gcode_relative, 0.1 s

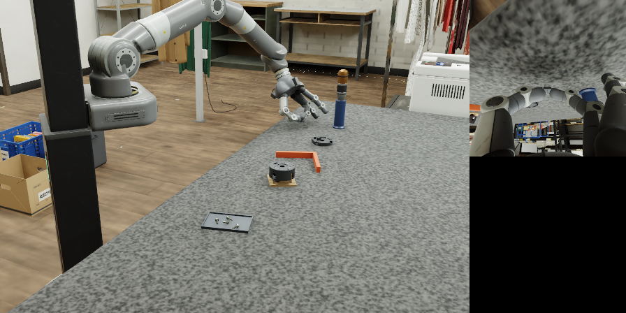R 774 101 795, 18 -52 -84, 97 22 7, 6, tips 0 -16 158, 30 105 170, 0 13 161, -30 105 171. Base. Camera -204 -1452 1339, 38 85 -36, 91 -41 0

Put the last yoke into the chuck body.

G91 G1 X-16.8 Y-8.4 Z3.2 A2.9 B0.6 C1.0 S0.0
